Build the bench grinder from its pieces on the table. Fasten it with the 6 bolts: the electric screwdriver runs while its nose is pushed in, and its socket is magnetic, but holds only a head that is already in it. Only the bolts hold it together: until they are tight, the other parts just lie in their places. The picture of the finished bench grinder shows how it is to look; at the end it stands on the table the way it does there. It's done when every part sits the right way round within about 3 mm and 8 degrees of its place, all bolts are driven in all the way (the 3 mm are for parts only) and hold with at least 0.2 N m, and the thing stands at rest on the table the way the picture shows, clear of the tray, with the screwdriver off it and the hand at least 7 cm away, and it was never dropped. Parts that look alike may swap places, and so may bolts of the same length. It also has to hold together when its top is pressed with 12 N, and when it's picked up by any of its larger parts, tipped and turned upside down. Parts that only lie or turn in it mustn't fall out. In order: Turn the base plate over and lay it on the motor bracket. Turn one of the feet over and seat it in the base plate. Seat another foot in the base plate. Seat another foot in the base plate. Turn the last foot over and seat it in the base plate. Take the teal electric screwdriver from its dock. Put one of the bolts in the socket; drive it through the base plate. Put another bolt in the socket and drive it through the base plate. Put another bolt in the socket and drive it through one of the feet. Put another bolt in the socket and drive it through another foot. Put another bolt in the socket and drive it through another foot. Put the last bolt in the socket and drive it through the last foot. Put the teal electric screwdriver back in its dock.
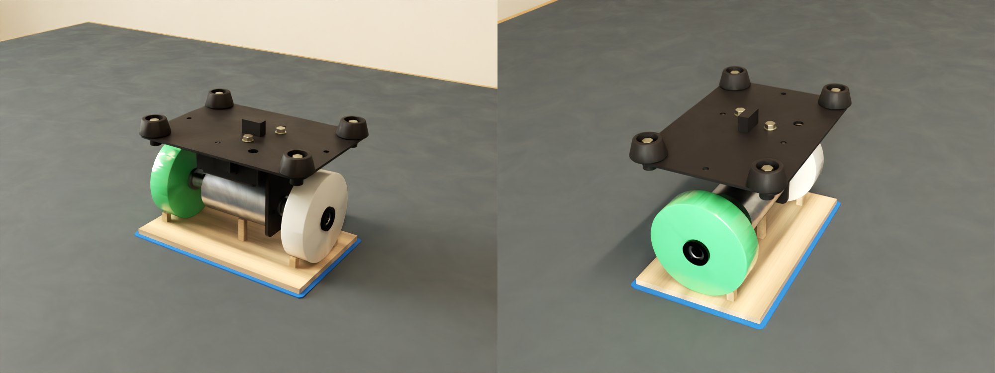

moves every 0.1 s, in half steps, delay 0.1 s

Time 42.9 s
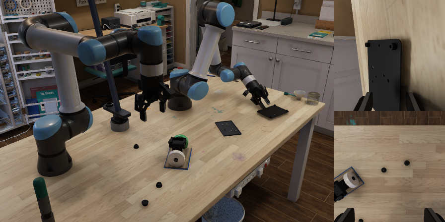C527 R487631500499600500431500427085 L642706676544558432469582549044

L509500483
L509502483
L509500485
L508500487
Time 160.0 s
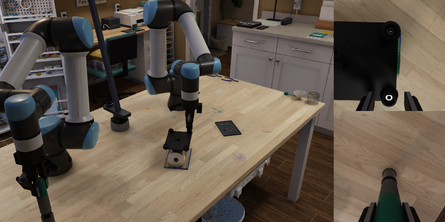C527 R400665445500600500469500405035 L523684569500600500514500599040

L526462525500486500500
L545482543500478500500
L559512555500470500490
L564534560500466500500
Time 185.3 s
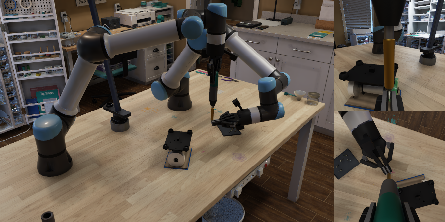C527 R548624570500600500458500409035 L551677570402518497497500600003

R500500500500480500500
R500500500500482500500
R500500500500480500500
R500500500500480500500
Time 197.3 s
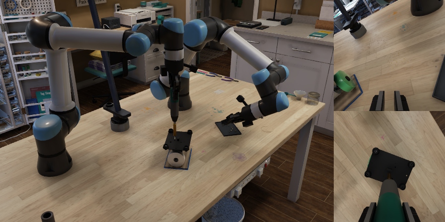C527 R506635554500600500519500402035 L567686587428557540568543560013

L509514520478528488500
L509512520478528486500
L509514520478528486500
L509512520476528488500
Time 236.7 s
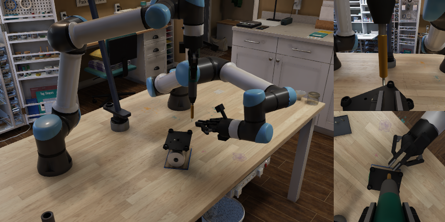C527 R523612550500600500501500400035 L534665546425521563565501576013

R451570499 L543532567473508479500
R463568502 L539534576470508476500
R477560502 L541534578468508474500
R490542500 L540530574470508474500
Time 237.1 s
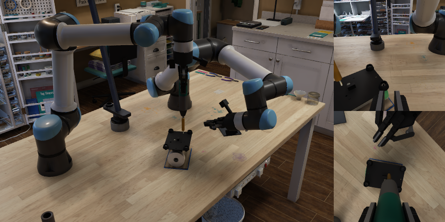C527 R514628550500600500501500400035 L544671560433541561569505572013

R496528499 L542532574470510472500
R498512500 L542534574468510472500
L540534572468510474500
L540534572470510474500
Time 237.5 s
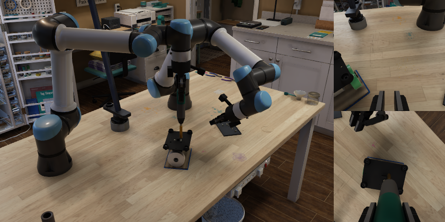C527 R513635550500600500501500400035 L552679576445564554574507567013

L540532574470510474500
L542532574470508474500
L542532572470508474500
L540532572472510475500
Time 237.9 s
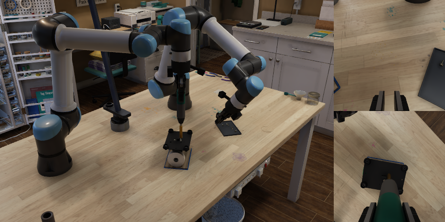C527 R513635550500600500501500400035 L561686592461582541579508560013

L540530574472510475500
L540530572470508474500
L540532574470508474500
L540532574472510475500
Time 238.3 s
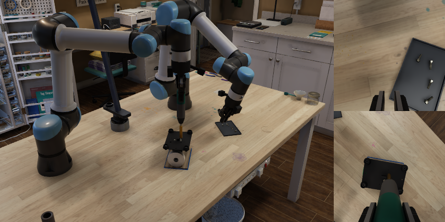C527 R513635550500600500501500400035 L570694608478595524584506554013

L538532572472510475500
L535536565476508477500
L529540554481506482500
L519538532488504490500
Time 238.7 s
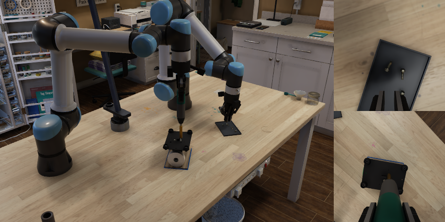C527 R513635550500600500501500400035 L578701623495600505588502548013

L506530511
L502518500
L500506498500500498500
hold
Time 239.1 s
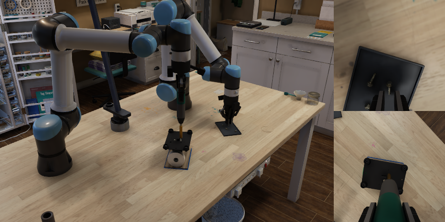C527 R513635550500600500501500400035 L580707627499600500589501546013

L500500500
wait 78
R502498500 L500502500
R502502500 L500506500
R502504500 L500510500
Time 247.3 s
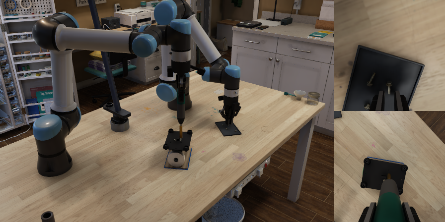C527 R513635550500600500501500400035 L580708627500600500589500546013

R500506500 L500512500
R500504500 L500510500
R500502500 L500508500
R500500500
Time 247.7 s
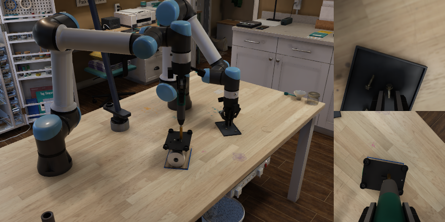C527 R513637550500600500501500400035 L580710627500600500589500546013

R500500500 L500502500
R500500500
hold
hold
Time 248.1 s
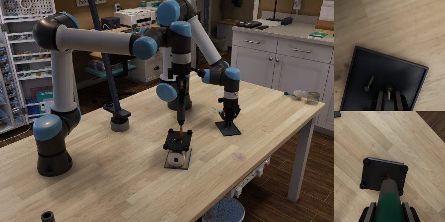C527 R513637550500600500501500400035 L580711627500600500589500546013

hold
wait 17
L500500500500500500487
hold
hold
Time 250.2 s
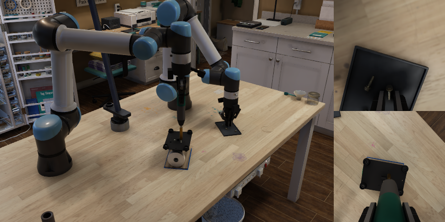C527 R513637550500600500501500400035 L580711627500600500589500546002

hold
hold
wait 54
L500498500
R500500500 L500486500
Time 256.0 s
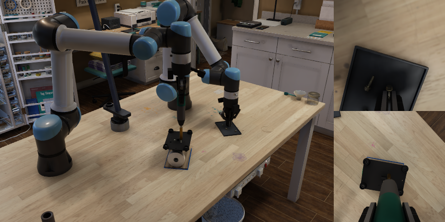C527 R513637550500600500501500400035 L580711627500600500589500546003

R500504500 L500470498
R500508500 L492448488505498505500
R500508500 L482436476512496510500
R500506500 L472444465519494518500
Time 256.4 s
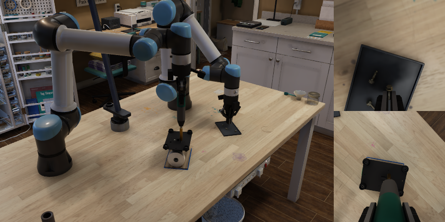C527 R513639550500600500501500400035 L579704626499600501588501547003

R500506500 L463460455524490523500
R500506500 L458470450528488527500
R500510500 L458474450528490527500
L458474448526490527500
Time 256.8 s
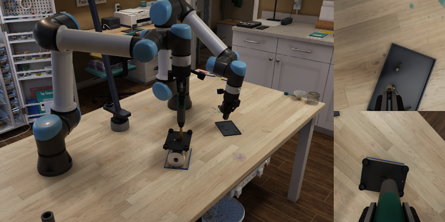C527 R513640550500600500501500400035 L572694617485597516585504553003

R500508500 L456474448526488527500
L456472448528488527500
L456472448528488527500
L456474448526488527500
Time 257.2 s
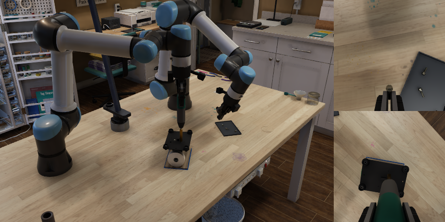C527 R513640550500600500501500400035 L563688606466588533579508561003

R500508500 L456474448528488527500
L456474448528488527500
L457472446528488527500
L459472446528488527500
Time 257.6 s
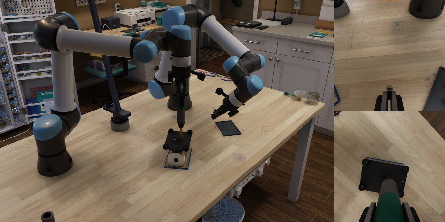C527 R513641550500600500501500400035 L554682595448573545572509569003

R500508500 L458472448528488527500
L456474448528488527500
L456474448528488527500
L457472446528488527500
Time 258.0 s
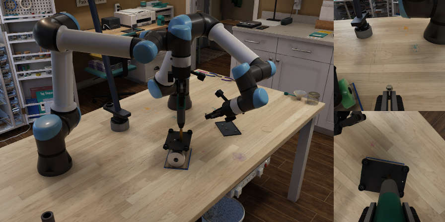C527 R513641550500600500501500400035 L545676584433553552565507576003

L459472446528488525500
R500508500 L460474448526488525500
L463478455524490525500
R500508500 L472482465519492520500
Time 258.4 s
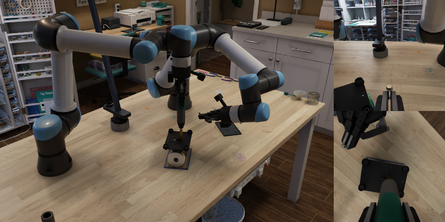C527 R513641550500600500501500400035 L536669573422530554558503582003

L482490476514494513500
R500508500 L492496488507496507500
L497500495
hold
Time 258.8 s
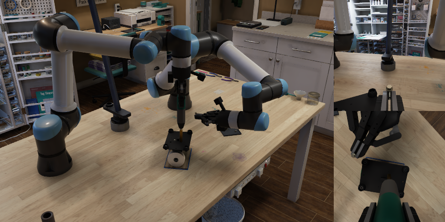C527 R513641550500600500501500400035 L532667567417517553554500584003

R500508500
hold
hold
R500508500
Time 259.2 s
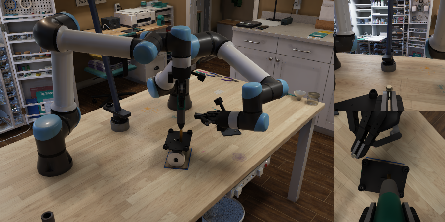C527 R513641550500600500501500400035 L532667567417517553554500584003

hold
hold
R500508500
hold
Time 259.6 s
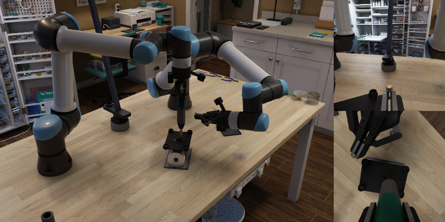C527 R513641550500600500501500400035 L532667567417517553554500584003

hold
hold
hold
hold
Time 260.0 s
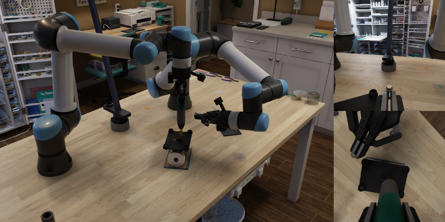C527 R513642550500600500501500400035 L532667567417517553554500584003

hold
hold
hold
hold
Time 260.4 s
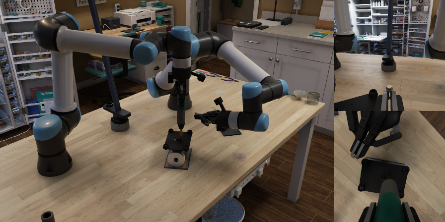C527 R513642550500600500501500400035 L532667567417517553554500584003

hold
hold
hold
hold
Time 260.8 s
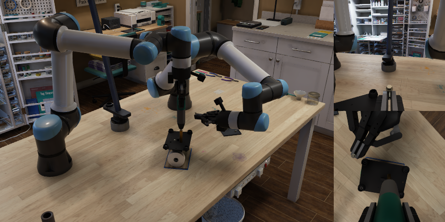C527 R513642550500600500501500400035 L532667567417517553554500584003

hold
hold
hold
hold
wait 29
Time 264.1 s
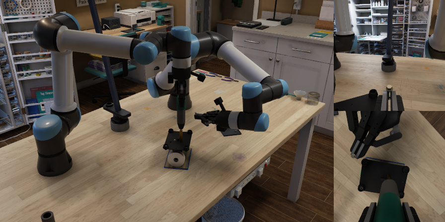C527 R513642550500600500501500400035 L532667567417517553554500584003

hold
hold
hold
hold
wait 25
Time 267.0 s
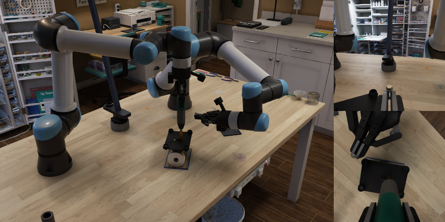C527 R513642550500600500501500400035 L532667567417517553554500584003

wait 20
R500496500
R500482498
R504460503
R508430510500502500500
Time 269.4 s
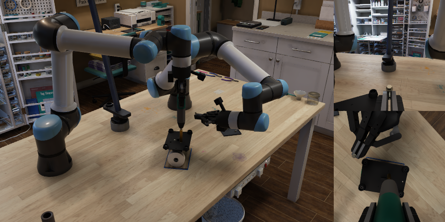C527 R513640549500600500501500400035 L532667567417517553554500584003

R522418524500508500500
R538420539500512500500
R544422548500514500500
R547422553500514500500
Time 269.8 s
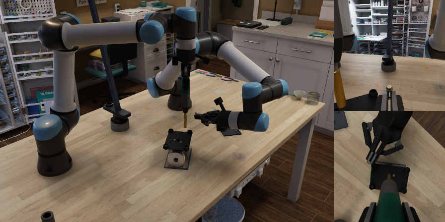C527 R519623556500600499495499400035 L532667567417517553554500584003

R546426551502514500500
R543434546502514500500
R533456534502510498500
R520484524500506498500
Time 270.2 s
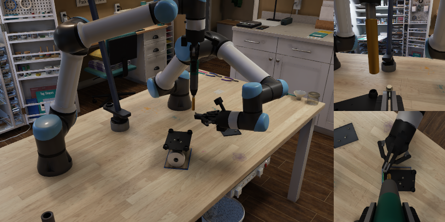C527 R528608566500600500484500401035 L532667567417517553554500584003

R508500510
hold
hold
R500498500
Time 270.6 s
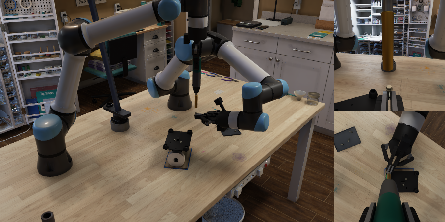C527 R530608568500600500483500402035 L532667567417517553554500584003

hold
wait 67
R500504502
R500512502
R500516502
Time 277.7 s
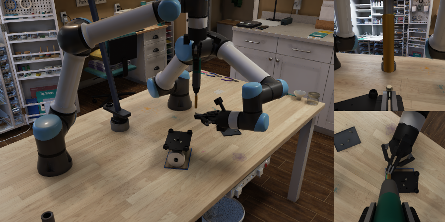C527 R530609568500600500483500402035 L532667567417517553554500584003

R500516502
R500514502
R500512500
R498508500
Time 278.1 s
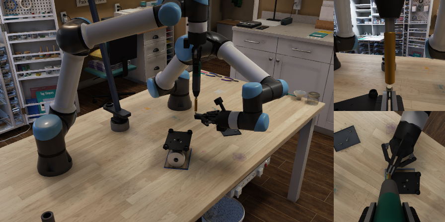C527 R530613568500600500483500402035 L532667567417517553554500584003

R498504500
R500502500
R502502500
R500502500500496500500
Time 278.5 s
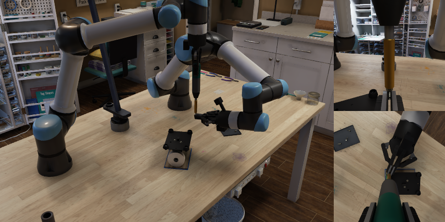C527 R530614568500600500483500402035 L532667567417517553554500584003

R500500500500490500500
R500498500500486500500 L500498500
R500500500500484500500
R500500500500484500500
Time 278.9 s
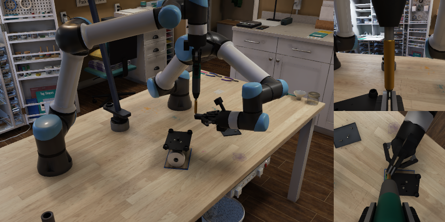C527 R530614568500600500491500400035 L532667567417517553554500584003

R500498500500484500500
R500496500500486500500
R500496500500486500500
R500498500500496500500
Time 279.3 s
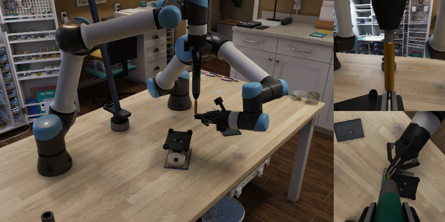C527 R530615568500600500502500400035 L532667567417517553554500584003

R500498500502510500500
R500498500502518500500
R500498500500520500500
R500498500500514500500
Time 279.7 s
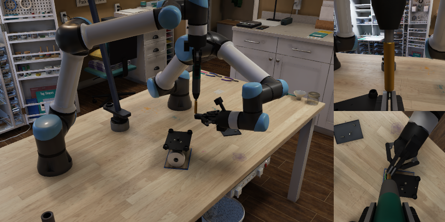C527 R530615568500600500495500400035 L532667567417517553554500584003

hold
hold
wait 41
L500500500500500500514
L500500500500500500507
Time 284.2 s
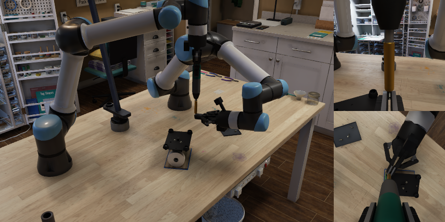C527 R530615568500600500491500400035 L532667567417517553554500584003

hold
hold
R498490500 L507500495
R494478497 L518498489
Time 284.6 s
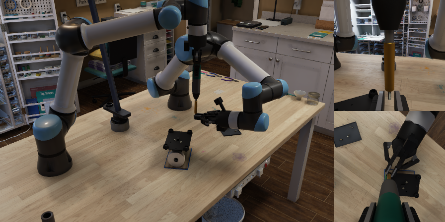C527 R530615568500600500491500400035 L532667567417517553554500584013

R482482485 L534500490497500495500
R461500467 L549506499492498488500
R444518451 L550516515487498479500
R435524444 L542526536484500473500
